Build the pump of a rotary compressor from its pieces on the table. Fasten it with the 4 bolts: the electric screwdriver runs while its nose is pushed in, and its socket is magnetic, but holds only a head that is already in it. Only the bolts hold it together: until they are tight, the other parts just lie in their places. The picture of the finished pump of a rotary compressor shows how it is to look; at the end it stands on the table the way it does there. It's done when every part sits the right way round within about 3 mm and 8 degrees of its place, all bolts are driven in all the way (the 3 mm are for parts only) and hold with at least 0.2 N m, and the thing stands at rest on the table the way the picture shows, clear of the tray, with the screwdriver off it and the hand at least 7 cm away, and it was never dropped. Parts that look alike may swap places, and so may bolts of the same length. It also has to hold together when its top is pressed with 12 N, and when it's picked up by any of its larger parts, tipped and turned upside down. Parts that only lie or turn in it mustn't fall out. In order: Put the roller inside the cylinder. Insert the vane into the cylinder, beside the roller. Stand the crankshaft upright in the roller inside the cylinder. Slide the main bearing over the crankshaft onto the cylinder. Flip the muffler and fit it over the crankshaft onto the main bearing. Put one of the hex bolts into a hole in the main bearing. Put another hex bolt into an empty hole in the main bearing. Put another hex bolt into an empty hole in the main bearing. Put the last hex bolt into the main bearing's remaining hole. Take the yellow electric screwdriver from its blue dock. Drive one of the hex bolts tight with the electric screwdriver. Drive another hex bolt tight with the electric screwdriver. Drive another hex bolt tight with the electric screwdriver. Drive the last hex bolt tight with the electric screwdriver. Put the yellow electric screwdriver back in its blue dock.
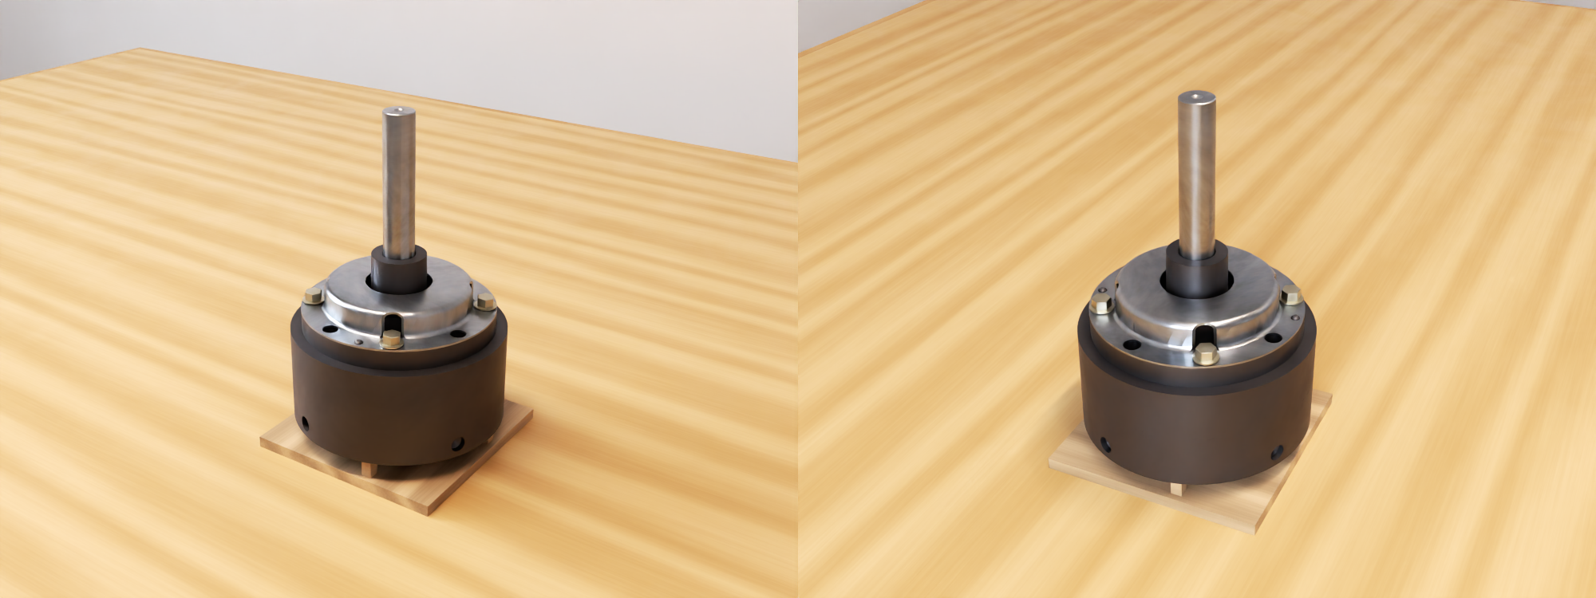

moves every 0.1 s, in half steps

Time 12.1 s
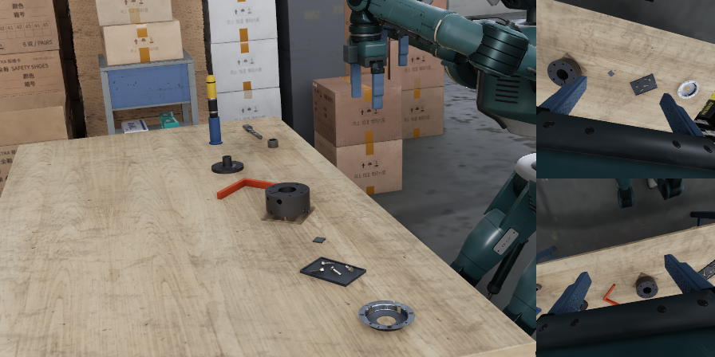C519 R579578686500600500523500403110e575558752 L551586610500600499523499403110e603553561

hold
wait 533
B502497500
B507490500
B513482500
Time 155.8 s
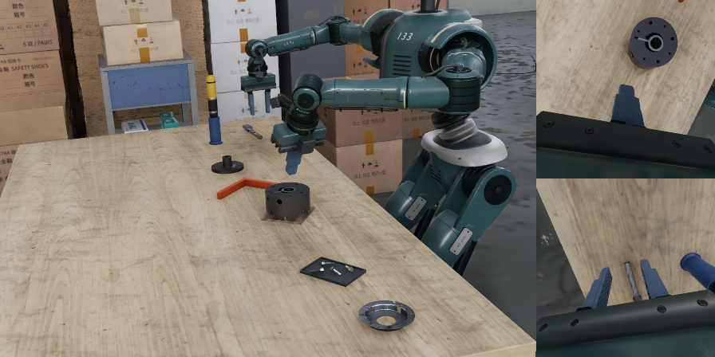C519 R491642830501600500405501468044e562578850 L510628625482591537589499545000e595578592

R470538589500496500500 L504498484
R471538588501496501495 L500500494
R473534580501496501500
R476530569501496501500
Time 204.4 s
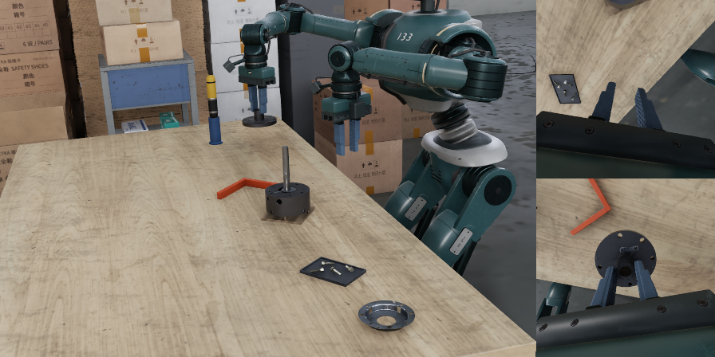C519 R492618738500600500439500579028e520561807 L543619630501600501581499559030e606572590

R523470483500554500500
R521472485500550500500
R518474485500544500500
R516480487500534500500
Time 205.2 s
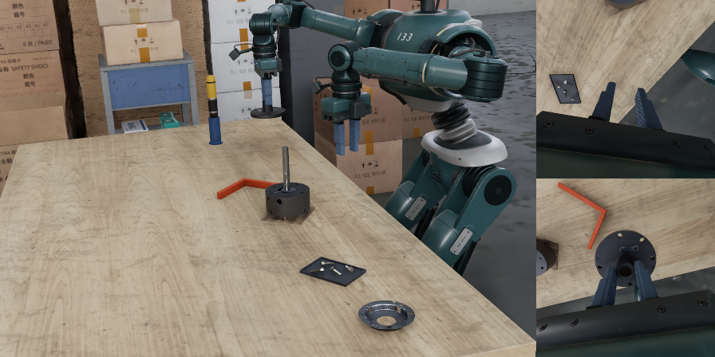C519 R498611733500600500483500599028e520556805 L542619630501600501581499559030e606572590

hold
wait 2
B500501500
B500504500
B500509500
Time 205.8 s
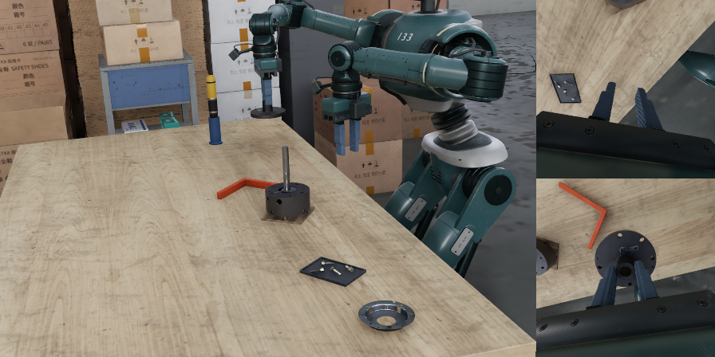C519 R498611732500600500483500599028e520556804 L543619629501600501581499559030e606572589

B500515500
B500519500
B500523500
B500527499
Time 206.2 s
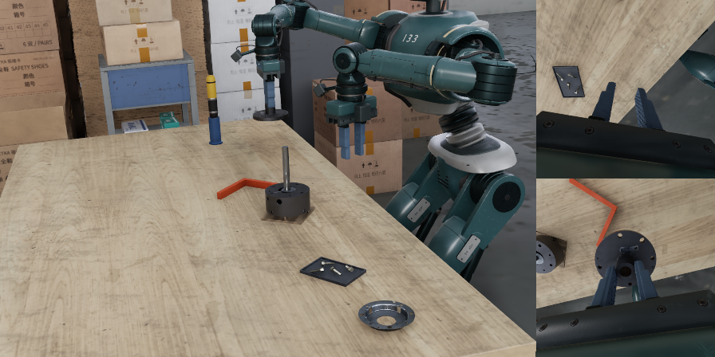C519 R500611724501600500483500599028e522556797 L545619621501600501581499559030e608572581

B500530499
B500533500
B500535500
B500536500
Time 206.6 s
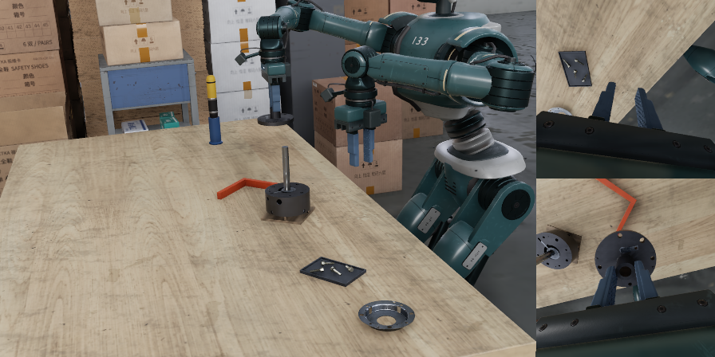C519 R504611710500600500483500599028e526556783 L548619607501600501581499559030e611572568

B500537499
B500538499
B500538500
B500537500
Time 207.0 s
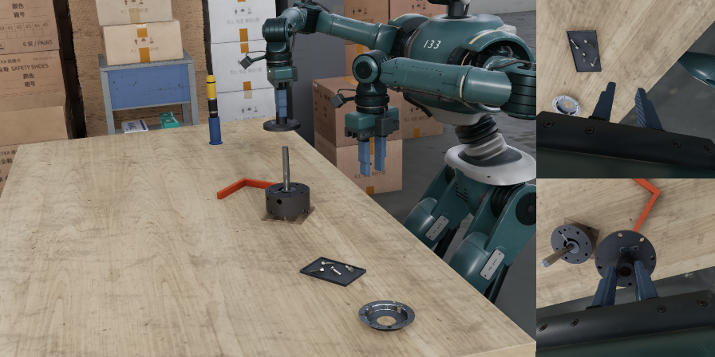C519 R508611694500600500483500599028e530556768 L552619591501600501581499559030e614572552

B500534500
B500532499
B500529500
B500526500
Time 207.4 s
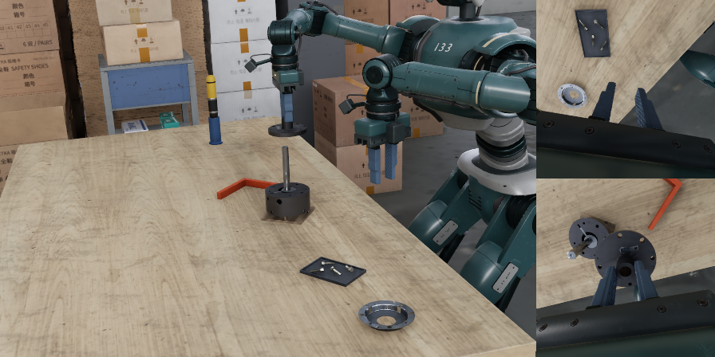C519 R511611681500600500483500599028e533556754 L555619578501600501581499559030e617572539

B500522500
B500518499
B500513500
B500508500
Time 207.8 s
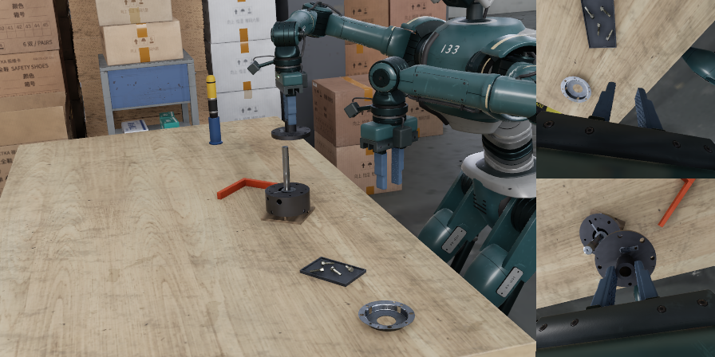C519 R512611674500600500483500599028e535556746 L556619571501600501581499559030e619572531

hold
hold
hold
hold
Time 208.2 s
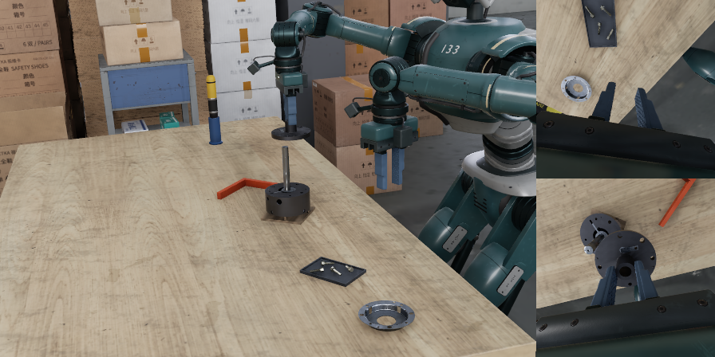C519 R512611674500600500483500599028e535556746 L556619571501600501581499559030e619572530

hold
hold
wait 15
R499496493
R496498484
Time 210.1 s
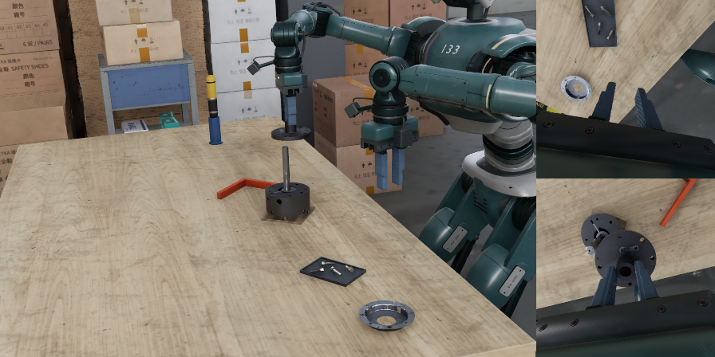C519 R512611673500600500483500599028e535556745 L556619571501600501581499559030e619572530

R493498473
R489496460
R485496450
R485498448
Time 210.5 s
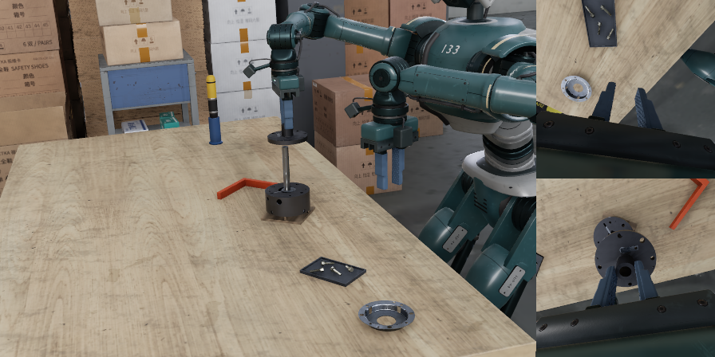C519 R509611664501600500483500599028e532556737 L556619571501600501581499559030e619572530

R487498456
R492498469499502501500
R494498483
R499500493
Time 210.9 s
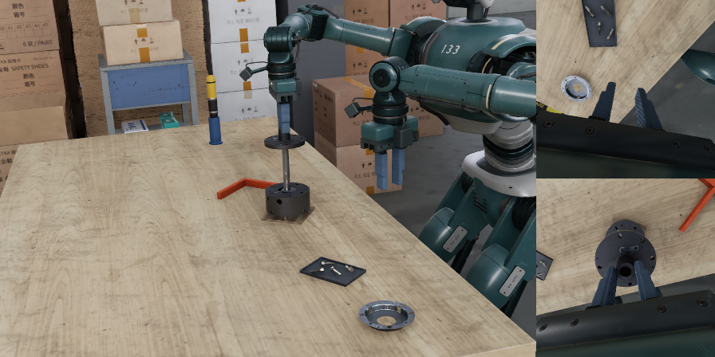C519 R508612658500600499484501599028e531556730 L556619571501600501581499559030e619572530

hold
hold
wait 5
R500498500
R501500501
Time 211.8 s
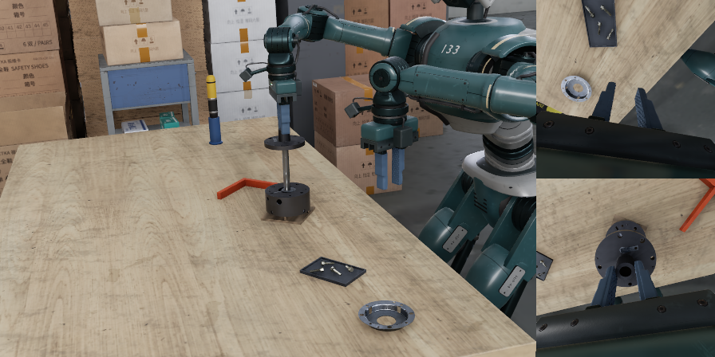C519 R508612658500600499484501599028e531557730 L556619571501600501581499559030e619572530

R501502501
R501502501
R500504500
R500502500
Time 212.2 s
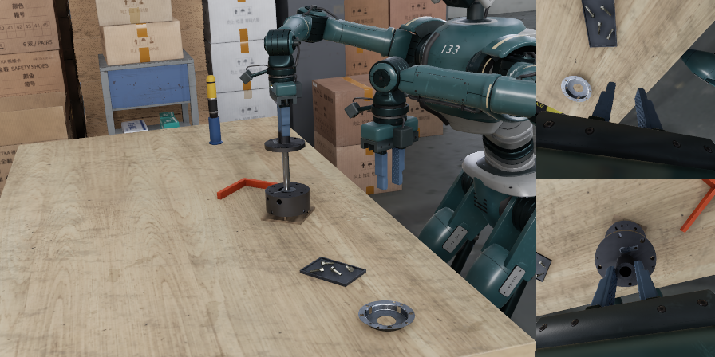C519 R508614659500600500484501599028e530557730 L556619571501600501581499559030e619572530

R500502500
R500502500
R500504500
R500502500
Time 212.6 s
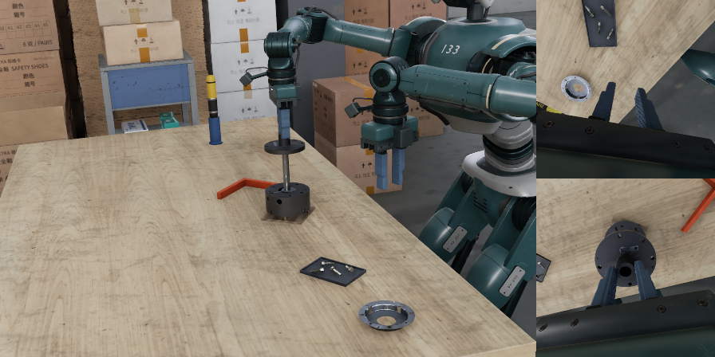C519 R508615659500600499484501599028e530558730 L556619571501600501581499559030e619572530

R501500501
hold
hold
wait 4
R501502499
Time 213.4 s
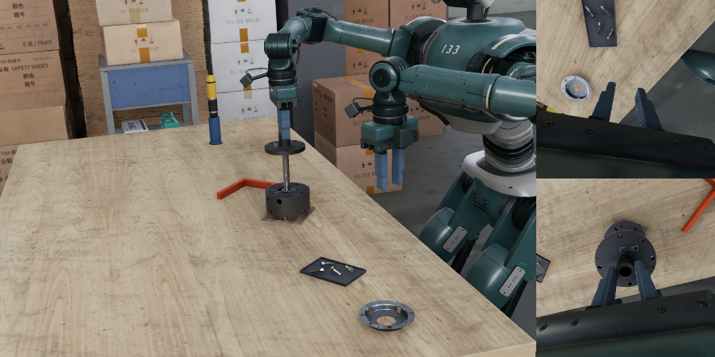C519 R508616659500600499484501599028e530558731 L556619571501600501581499559030e619572530

R501510499
R500522500
R500536500
R499548499
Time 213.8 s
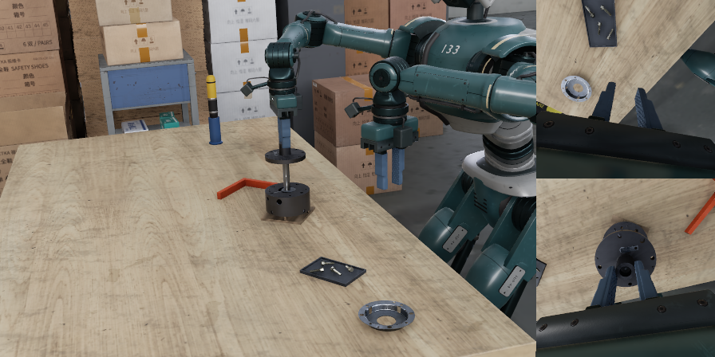C519 R508623658500600499484501599028e530561730 L556619571501600501581499559030e619572530

R499554499
R497556500
R500556503
R500550503
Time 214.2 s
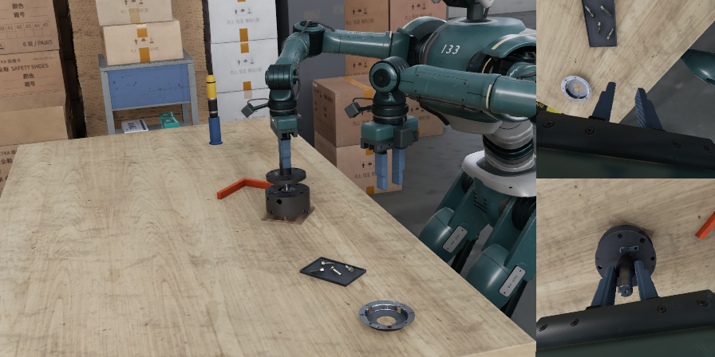C519 R507635658500600499484501599028e528567730 L556619571501600501581499559030e619572530

R501540501
R500528500
R500518500
R500510500
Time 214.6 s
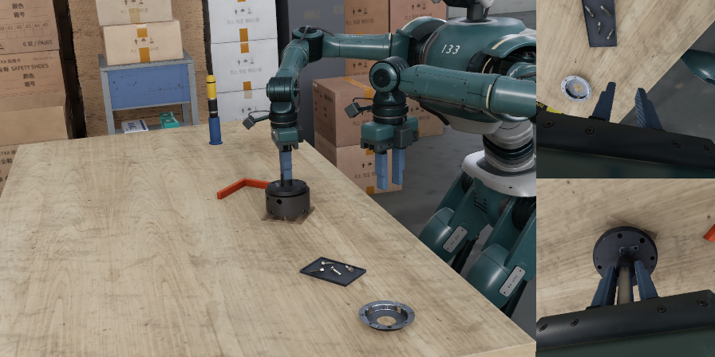C519 R508641658500600499484501599028e528571729 L556619571501600501581499559030e619572530

R499506499
R497508500e500498494
hold
hold
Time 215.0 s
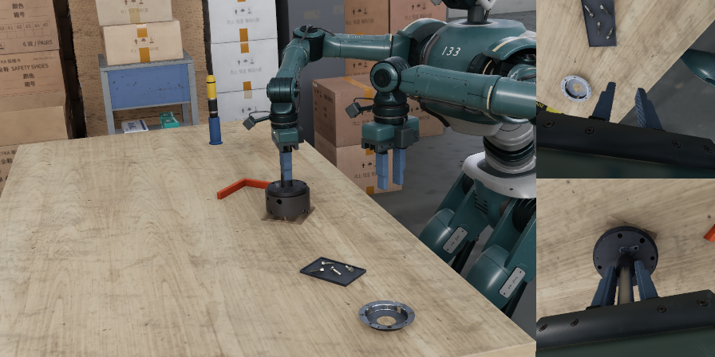C519 R508642658500600500484500599028e528570729 L557619571501600501581499559030e619572530

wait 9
R497504500
R499500499
hold
R499502499500500500514
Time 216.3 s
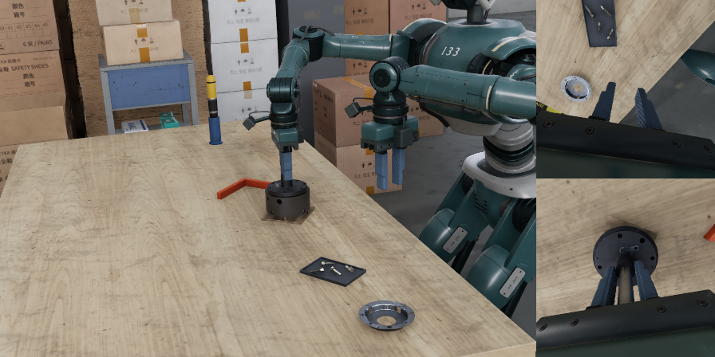C519 R508642658500600500484500599030e528570729 L556619571501600501581499559030e619572530

R499502499500500500512
hold
R501502501
hold
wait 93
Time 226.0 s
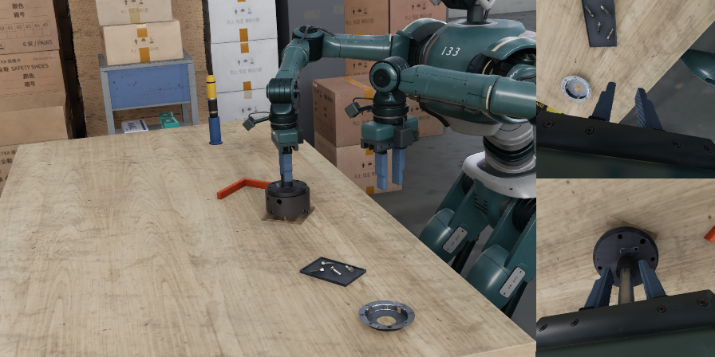C519 R508642658500600500484500599040e528570729 L556619571501600501581499559030e619572530

R500492500 L499506493500502500500
R499482501 L496512484500504500513
R501464501 L493524467500508500500
R503450503 L490536453500512500522
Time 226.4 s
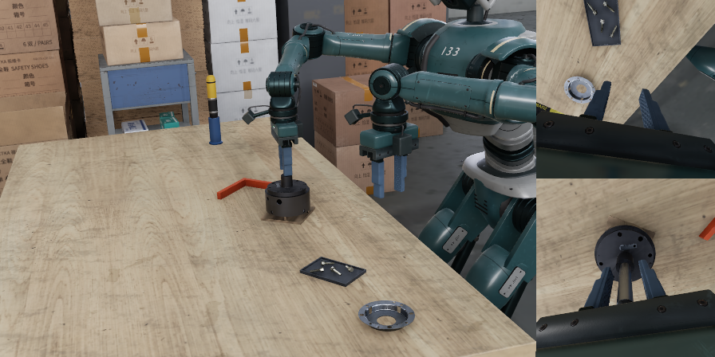C519 R508637658500600500484500599040e528569729 L555623566501600501583499555047e621573530

R503436500 L489548441500514500500
R506430500 L489554432500516500518
R507434513 L488558428500518500500
R510444533 L486560424499518501518
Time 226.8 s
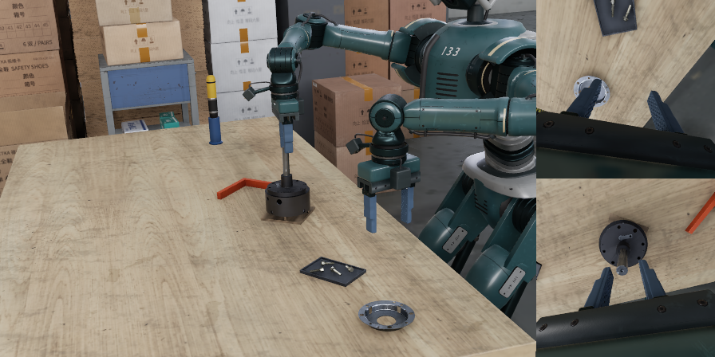C519 R509623660500600500484500599040e530562731 L553635551501600501590498544074e624577529

R514464557 L485560428499518501500
R519482576 L483560429500518500518
R521496592 L482556431500516500500
R524504601 L482554431499516501518
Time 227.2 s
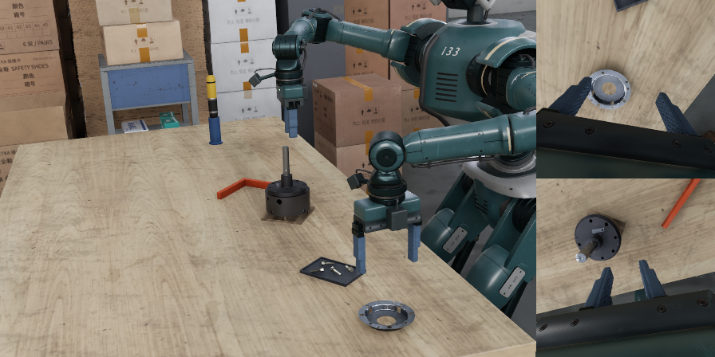C519 R513619678500600499484501599040e534561747 L549648536502600501595498533101e624580529

R525502605e549506595 L485550436499516501500
R526498606 L490544445499514501500e484504501
R526496606 L495534460500510500500
R526496606 L496520473499506501500
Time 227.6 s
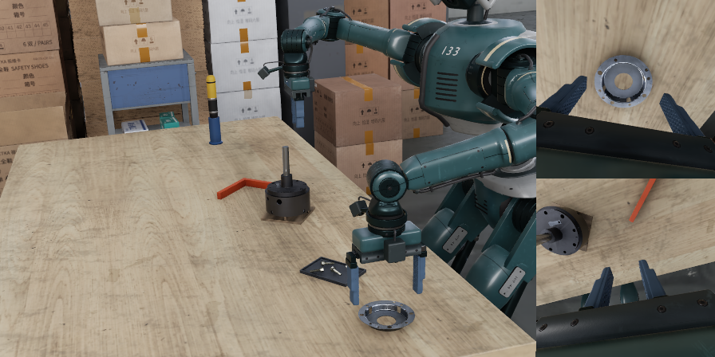C519 R519619700500600499484501599040e546563767 L547656525501600501597498524110e620581530

R522498596 L499510487
R518498584
R512500561 L500500500500500500500
R508500540
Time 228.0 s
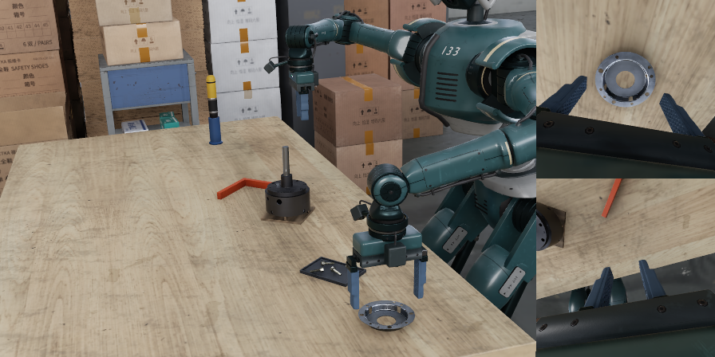C519 R522619716500600499484501599040e559568780 L547657524501600500597499523110e620581530

R504500518
R500500506
hold
hold
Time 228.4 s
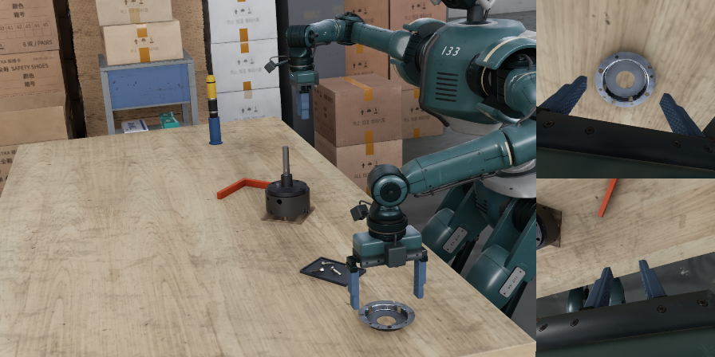C519 R522619718500600500484500599040e561569782 L547657524501600500597499523110e620581530

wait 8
L500502500
L499506499
L499512499
L500520500
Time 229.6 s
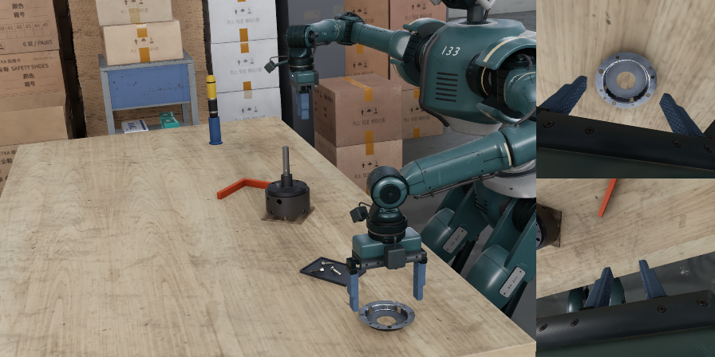C519 R522619718500600500484500599040e561568782 L547658524501600500597499523110e619582530

L501526501
L500530503
L499528501
L500520500
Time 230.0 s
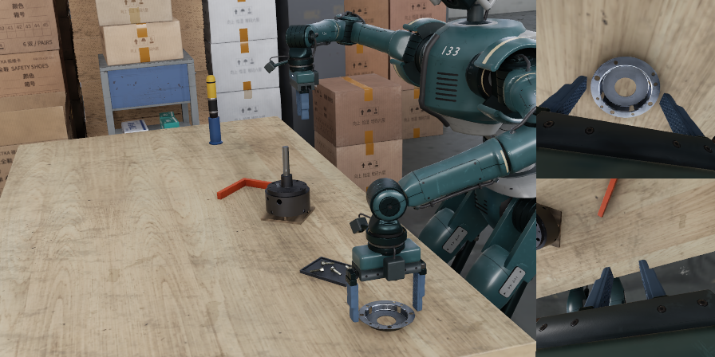C519 R522619718500600500484500599040e561568782 L547664524501600500597499523110e618584530

L499510499
L499504499
L500502500
hold
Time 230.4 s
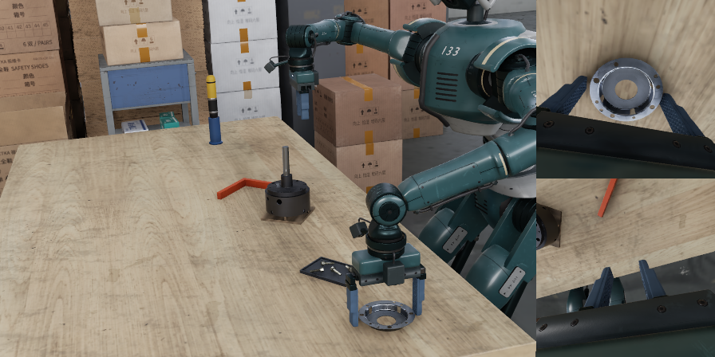C519 R522619718500600500484500599040e561568782 L546666524501600500597499523110e617584530

L500500500500500500473
hold
hold
hold
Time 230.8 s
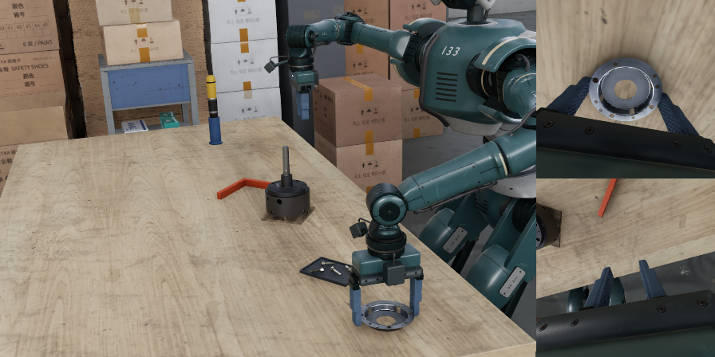C519 R522619718500600500484500599040e561568782 L546666524501600500597499523099e617584530

hold
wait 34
R500500494499498499500 L500498500
R501500484494492497500 L499494499
R504500467486486494509 L499486499
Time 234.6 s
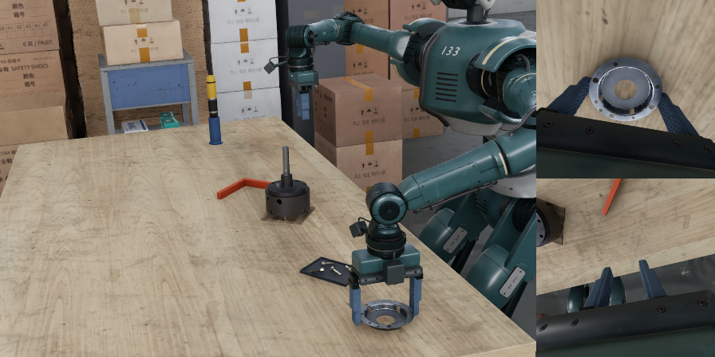C519 R523619715502600497480503598040e561568781 L546665524501600500597499523099e617584530

R507498448475476491500 L500476500
R509496429465468487517 L500468506503502500500
R512494412456462487500 L499464516506504500500
R512494404451460490510e477504483 L497464531510506499500
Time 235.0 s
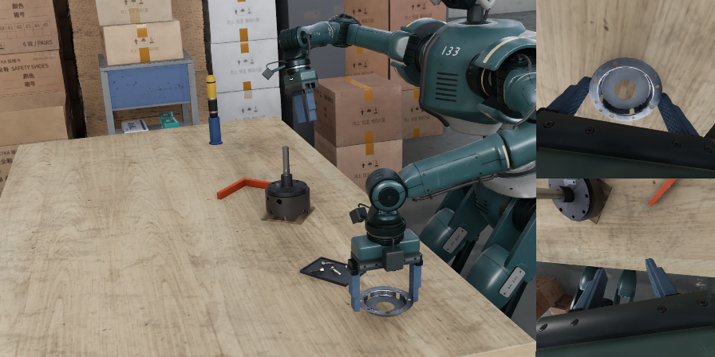C519 R525618699515595472459532586063e557569779 L546658526501600503598498521099e619582530

R509494404449458494500 L494466554518510499500
R507492405446460497509 L491468576527516499500
R510490405443464500500 L491470593533518499500
R510488405442466504509 L491470602535520499500
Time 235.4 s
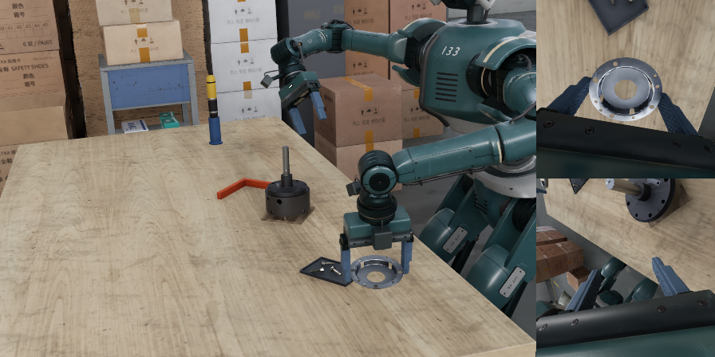C519 R527616679529577444440560552080e551573774 L544651544503597523599495509099e618582530

R509486407441468505500 L490470603537520500500e479498504
R506486412442472507510 L485470605538520502500
R505490422448478510500 L484470606538520504500
R503494438458484508500 L484470606540520506500
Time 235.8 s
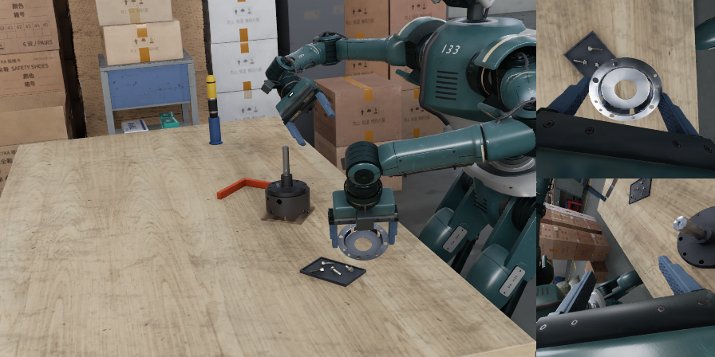C519 R528614661538553424429570513095e545581768 L542645566507588548600496492099e613582531

R503492458472490506500 L485472605538518507500
R502494476483494503500 L487472603538516507500e473510507
R501498490e497506497 L490466600538516510500
R501500499497500500500 L490460598538516510500
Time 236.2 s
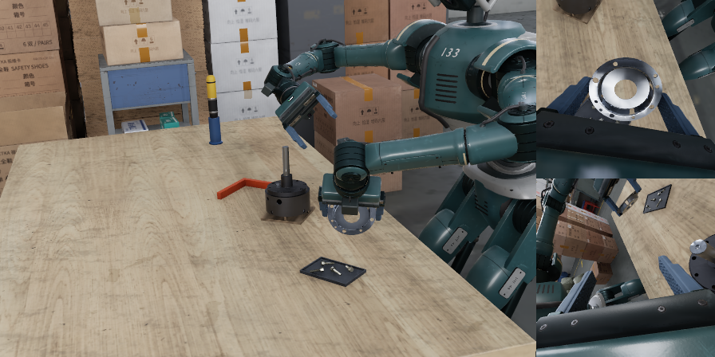C519 R528612656541545420428569502095e543586766 L539638588509572569598507480099e608585533

L490462600540514511500
L490468600540512511500
L487462600538512513500
R500500500 L485458599538512513500
